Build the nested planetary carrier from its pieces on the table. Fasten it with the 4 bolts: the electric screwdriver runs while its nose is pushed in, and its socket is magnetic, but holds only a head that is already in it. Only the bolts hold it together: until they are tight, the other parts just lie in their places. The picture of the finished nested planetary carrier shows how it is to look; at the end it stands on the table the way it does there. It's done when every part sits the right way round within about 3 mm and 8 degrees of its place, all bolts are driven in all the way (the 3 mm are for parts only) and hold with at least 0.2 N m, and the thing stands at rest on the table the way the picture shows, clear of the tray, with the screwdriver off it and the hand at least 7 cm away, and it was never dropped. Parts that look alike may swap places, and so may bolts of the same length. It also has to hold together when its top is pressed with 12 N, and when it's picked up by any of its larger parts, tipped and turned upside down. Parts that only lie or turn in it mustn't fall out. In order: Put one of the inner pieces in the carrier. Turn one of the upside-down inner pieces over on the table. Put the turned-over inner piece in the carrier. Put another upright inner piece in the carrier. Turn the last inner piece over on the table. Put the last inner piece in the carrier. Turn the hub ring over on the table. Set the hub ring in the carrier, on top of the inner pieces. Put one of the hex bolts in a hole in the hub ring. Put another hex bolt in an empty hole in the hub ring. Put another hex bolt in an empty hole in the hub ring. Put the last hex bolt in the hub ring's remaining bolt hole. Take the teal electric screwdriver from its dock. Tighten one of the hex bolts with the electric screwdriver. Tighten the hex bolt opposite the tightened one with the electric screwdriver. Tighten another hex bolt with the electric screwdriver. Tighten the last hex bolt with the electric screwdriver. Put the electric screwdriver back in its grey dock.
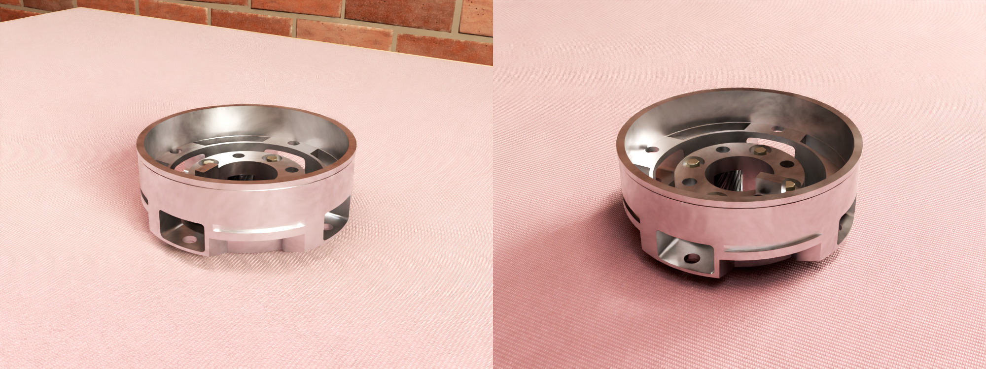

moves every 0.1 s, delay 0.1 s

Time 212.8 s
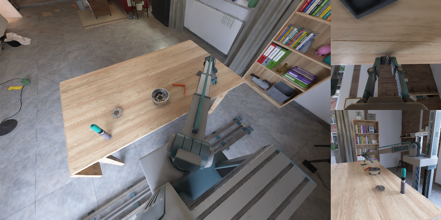C559 R624703459540571442581503559026e596656466

R498504502486500490500
R499505501490500493500
R499504501493500495515
R500503500496500497510
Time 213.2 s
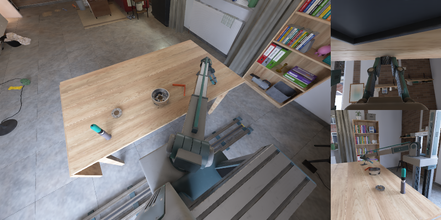C559 R623705459547556432581503559026e591666473

hold
hold
R500500500
R500500500502500501500
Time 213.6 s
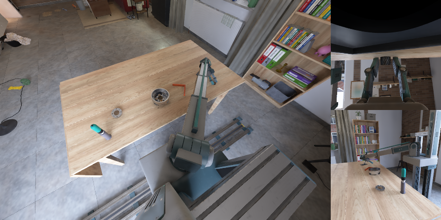C559 R623706459548554431581503559036e591668474

R501499500504500503500
R501498499507500505500
R501498499509500507500
R500497500513500509500
